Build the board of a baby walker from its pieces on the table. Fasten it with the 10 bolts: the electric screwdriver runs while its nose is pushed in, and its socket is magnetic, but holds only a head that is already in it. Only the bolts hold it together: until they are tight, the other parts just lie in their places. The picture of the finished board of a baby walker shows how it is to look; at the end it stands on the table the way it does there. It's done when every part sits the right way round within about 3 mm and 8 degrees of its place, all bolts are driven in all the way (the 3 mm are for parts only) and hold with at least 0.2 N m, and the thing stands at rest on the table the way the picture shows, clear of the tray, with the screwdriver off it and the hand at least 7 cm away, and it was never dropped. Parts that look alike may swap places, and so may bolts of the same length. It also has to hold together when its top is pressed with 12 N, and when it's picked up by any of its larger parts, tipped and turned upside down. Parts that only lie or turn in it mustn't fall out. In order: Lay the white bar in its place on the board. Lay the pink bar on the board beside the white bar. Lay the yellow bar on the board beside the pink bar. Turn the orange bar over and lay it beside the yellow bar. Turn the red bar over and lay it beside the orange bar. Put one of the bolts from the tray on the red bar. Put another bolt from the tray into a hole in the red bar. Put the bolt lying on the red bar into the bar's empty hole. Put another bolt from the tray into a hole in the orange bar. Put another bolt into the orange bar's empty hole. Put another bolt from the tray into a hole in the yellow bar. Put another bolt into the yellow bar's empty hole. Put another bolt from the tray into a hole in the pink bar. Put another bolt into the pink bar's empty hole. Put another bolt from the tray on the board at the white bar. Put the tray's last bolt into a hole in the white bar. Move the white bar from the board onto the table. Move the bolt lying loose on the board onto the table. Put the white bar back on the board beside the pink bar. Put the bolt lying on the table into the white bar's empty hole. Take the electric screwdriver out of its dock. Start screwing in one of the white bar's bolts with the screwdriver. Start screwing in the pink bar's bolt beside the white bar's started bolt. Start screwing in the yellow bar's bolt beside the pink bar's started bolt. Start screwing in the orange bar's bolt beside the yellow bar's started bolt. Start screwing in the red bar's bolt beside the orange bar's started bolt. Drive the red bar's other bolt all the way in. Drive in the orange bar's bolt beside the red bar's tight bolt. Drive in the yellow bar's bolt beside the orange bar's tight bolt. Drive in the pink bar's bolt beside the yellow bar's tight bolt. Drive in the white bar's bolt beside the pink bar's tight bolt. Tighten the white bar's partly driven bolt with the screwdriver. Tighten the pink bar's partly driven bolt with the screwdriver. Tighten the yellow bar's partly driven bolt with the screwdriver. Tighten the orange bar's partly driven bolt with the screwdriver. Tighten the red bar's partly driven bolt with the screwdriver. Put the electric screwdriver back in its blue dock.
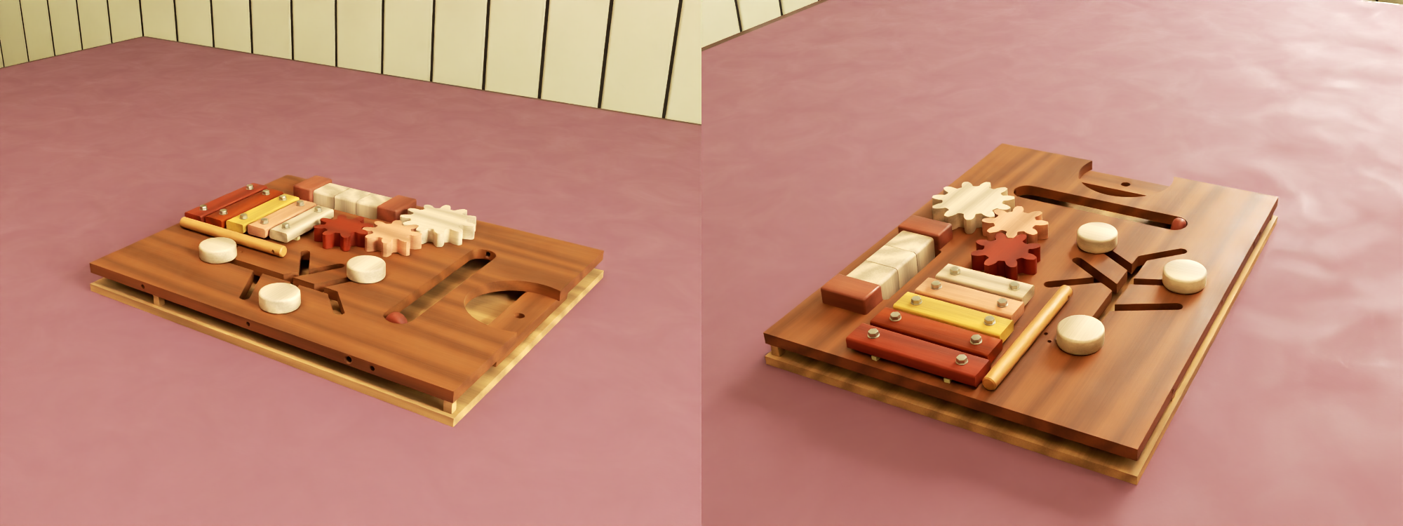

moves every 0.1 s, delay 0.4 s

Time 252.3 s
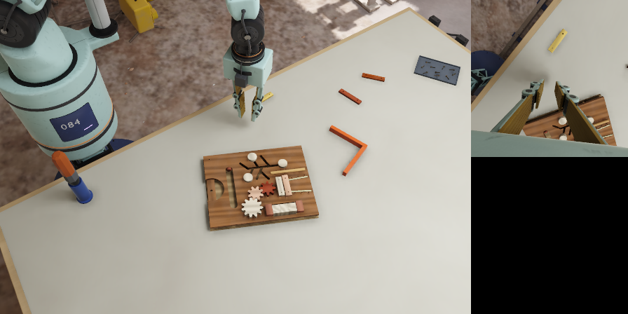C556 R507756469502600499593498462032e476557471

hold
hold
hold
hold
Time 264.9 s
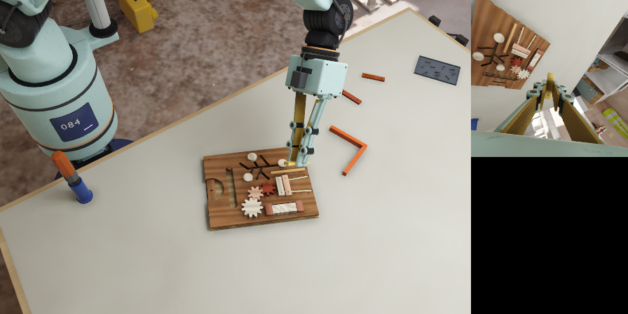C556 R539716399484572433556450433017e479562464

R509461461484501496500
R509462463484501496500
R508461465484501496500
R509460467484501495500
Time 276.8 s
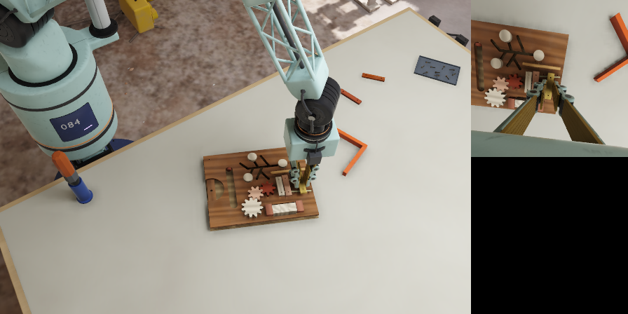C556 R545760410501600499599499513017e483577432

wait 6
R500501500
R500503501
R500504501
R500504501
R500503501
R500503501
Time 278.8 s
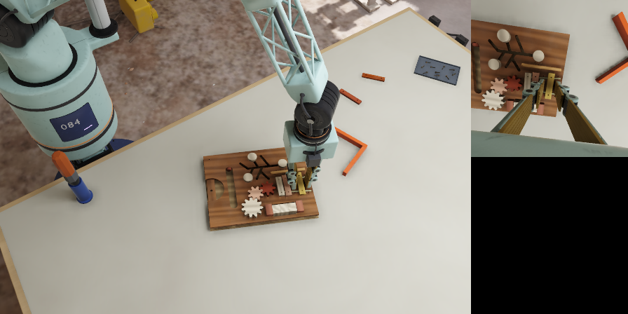C556 R545762410501600500599499513032e484579431

R503497501498500513500
R503498500498500515500
R501498500498500514500
R500499500498500511500
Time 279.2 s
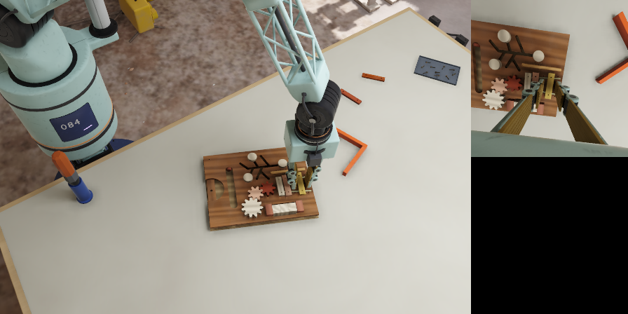C556 R545762410499600500599501513032e484579432

R496500499498500507500
R492500498499500504500
R489501499
R490501498
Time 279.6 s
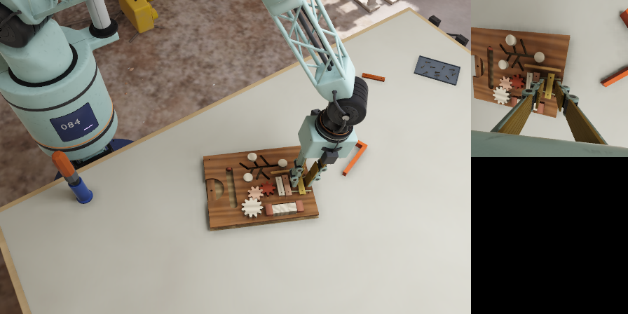C556 R546761411480598498597520513032e491587435

R491500499
R492500499
R494500499
R496500499
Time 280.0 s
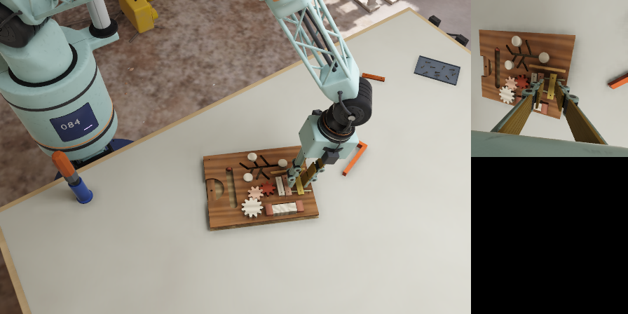C556 R543761410476597497596525513032e492589435

R498500500
hold
R500500500
hold
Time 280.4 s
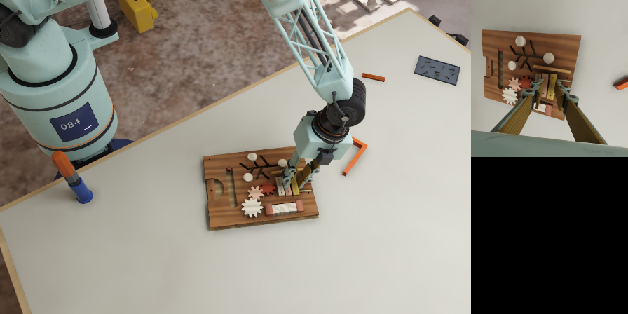C556 R540761410476597497596524513032e491587435

hold
hold
hold
hold
hold
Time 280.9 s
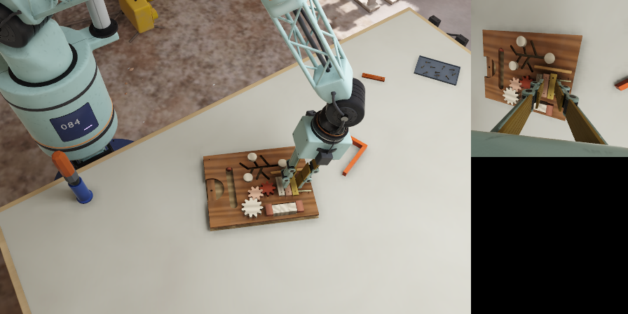C556 R540761410476597497596525513032e491587435

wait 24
R502495501
R505486501
R514479509500498499500
R522478521501495499500
R529483534502491499500
R532489540504487498500
R533494543505484497500
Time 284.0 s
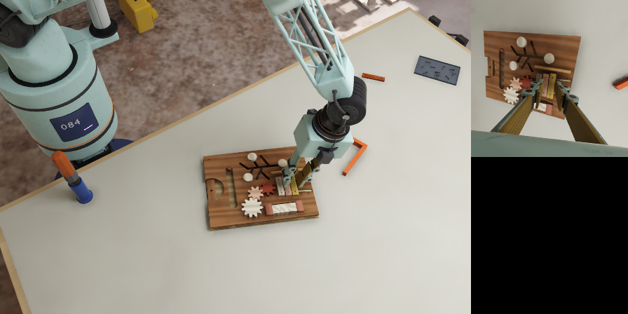C556 R541759410476597497596525513032e490586435

R534497543505482496500
R534498543505482496500
R534499543505482495500
R533500544505482495500
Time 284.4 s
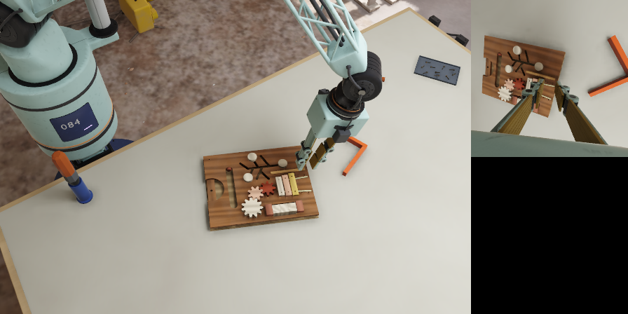C556 R551751422478598497594522525032e491584444

R533500545504481495500
R532500545504481495500
R532500545504481495500
R531500545504482494500
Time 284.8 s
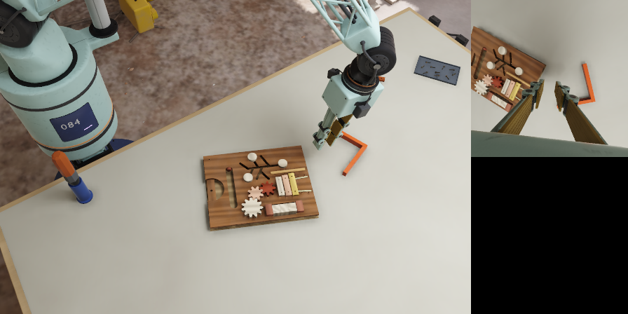C556 R565750439483599497586516549032e495586455

R531502545504482494500
R532502545503481494500
R533503544503481494500
R533504543503482495500
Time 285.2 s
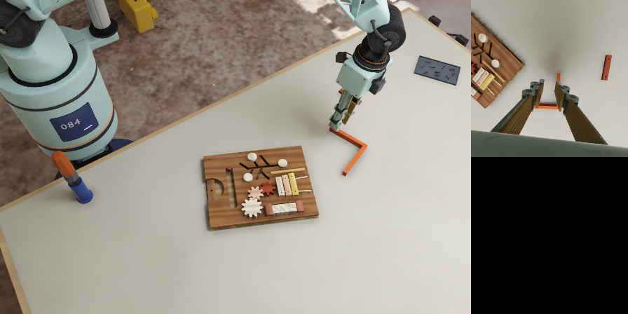C556 R579749458489599498570509571032e499589467

R531504541502484495500
R528507536502488495500
R523509530501492496500
R517513520501495497500
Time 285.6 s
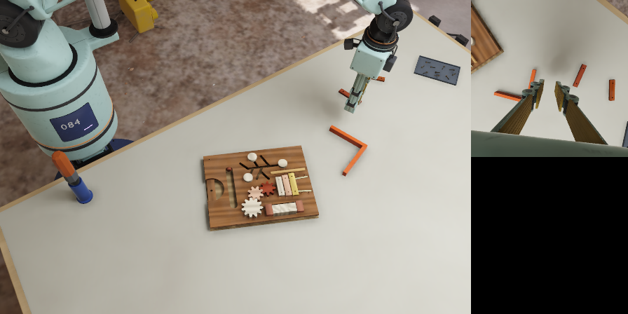C556 R592750476495600499549503587032e502594477

R510514513
R505510506
hold
hold
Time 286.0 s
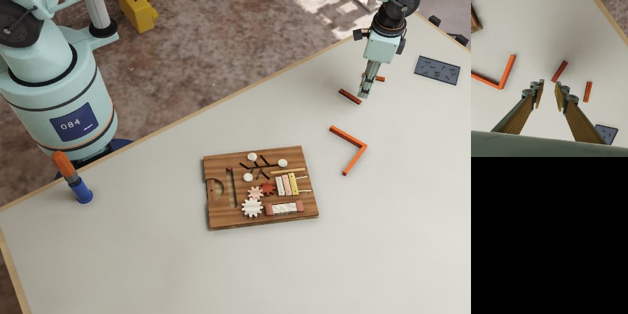C556 R603752491499600500532500595032e506602486

hold
hold
hold
hold
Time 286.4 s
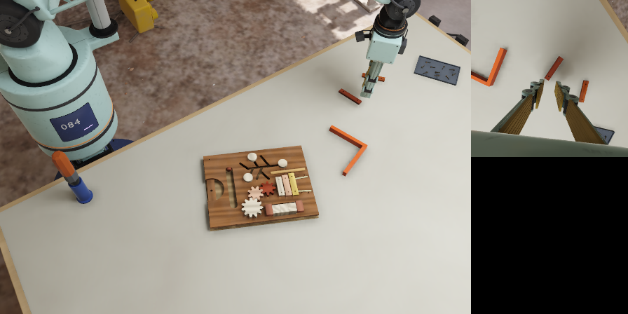C556 R606756495500600500530500595032e508607488

hold
hold
hold
hold
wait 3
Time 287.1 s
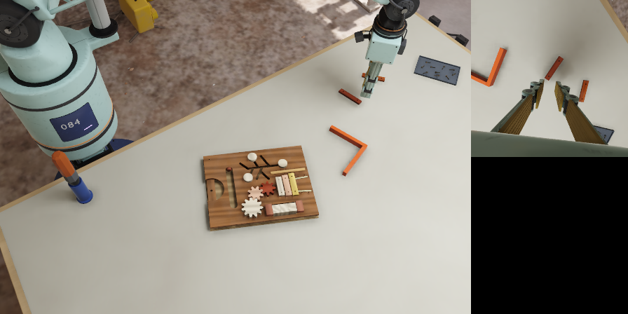C556 R606756495501600501530499595032e507606488

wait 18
R500499500
R501493502
R501487504499499498540
R503489508495495495540
R503496511492492492540
R503502512490489490540
R501502511490488489538
R501501510491487488500
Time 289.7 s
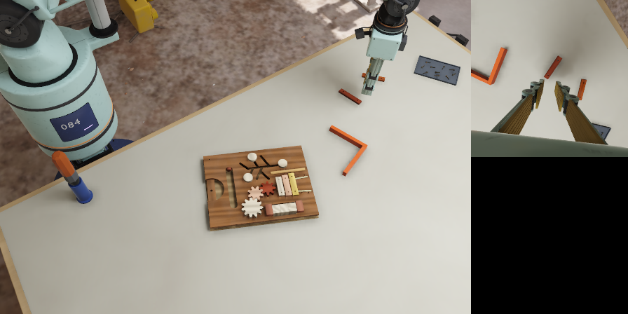C556 R606753496503600500529499596035e507604488

R501503511492486488500
R501501509494485488500
R501501509496485489500
R501502508499484489500
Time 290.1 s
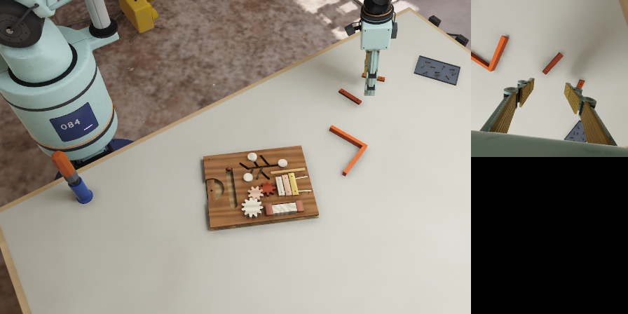C556 R607753500518598489515508599093e503597496

R502503508502484490500
R502504508504484491500
R502504507506484491500
R502503508507483491500
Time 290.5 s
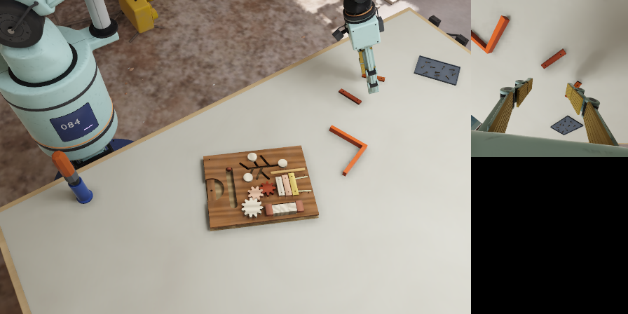C556 R608753503533593487498515599095e498590501

R502503507507484490500
R501505507507484490500
R502505506507485489500
R503504505509485490500
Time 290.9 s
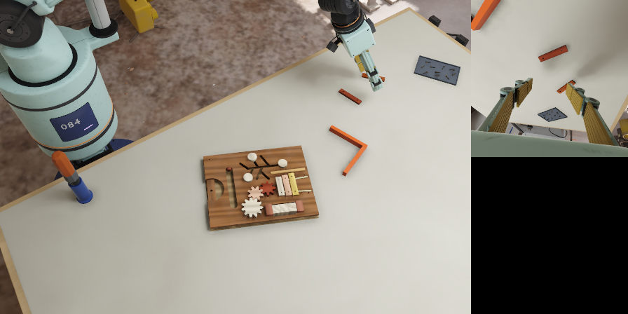C556 R609755507547588499478513597095e497587497

R503505506511485491500
R503505505512485492500
R503506505513485492500
R504504504513484493500
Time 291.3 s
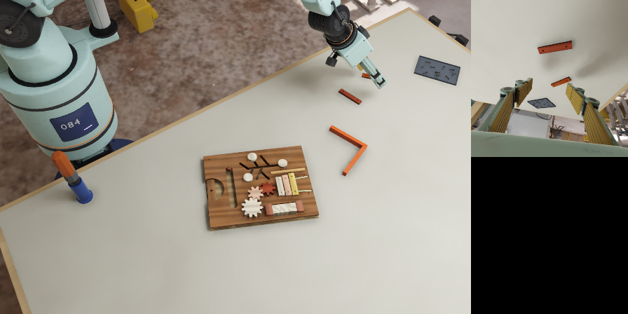C556 R611755509559579519457510590095e499588490

R504505504513484494500
R505504504514484494500
R505505504514484494500
R505505503513483494500
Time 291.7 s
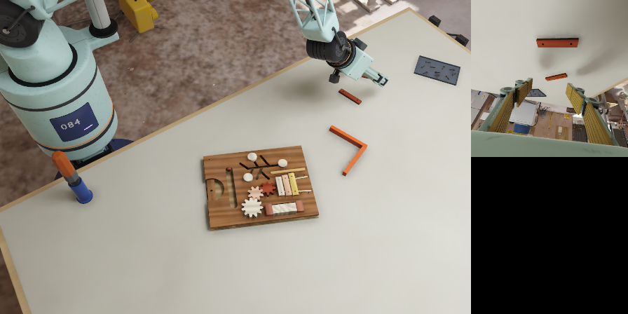C556 R612757512561568541441504580095e503595479

R506504504512483494500
R506505503511483494500
R506505503510483494500
R506505504508483494500
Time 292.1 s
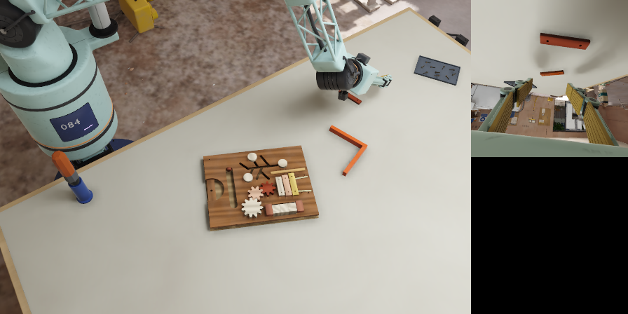C556 R614758514554555564425497566095e508608467

R506504505506485494500
R506506507505488495500
R506507507504491496500
R504510505
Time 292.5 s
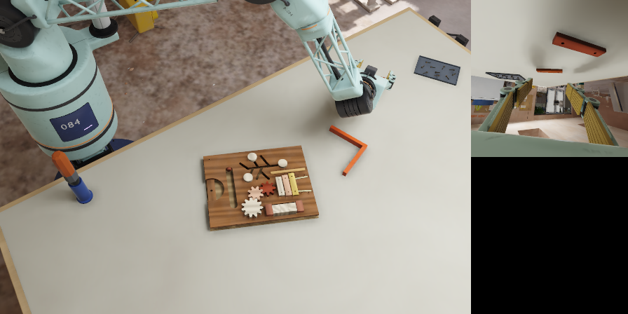C556 R616760516540543581411496546095e513625458

R502510502
hold
R501503499
hold
